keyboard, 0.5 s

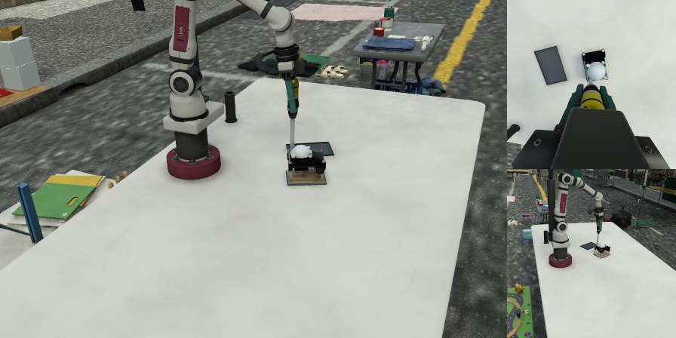R 97 550 1399, 14 99 -3, -26 1 -97, 31. Camera 1535, -2 47 88, 100 4 0

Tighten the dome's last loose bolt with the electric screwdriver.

> f1 w1 x30
